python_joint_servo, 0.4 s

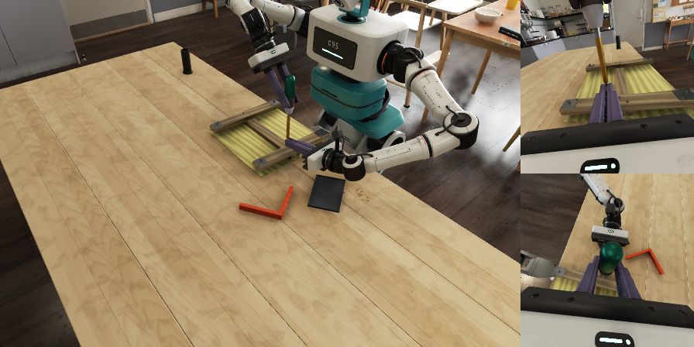R joints 115 17 -97 85 -45 59 145, 440 117 237, -7 63 -77, 99 11 0, 32. L joints 70 68 -93 100 -10 50 -107, 439 124 85, 7 -98 -19, -100 -7 0, 2. Torso joints 224. Base. Camera 1138 889 839, -46 -61 -65, -80 60 -1
right.servo_j([2.016, 0.298, -1.701, 1.485, -0.779, 1.025, 2.536])
right.gripper.move(0.032)
left.servo_j([1.216, 1.179, -1.620, 1.742, -0.172, 0.871, -1.860])
left.gripper.move(0.002)
torso.move(0.224)
base.move(0.000, 0.000, 0.000)

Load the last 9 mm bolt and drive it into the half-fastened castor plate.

right.servo_j([2.009, 0.301, -1.711, 1.499, -0.789, 1.014, 2.538])
right.gripper.move(0.000)
left.servo_j([1.186, 1.175, -1.601, 1.728, -0.130, 0.891, -1.901])
left.gripper.move(0.000)
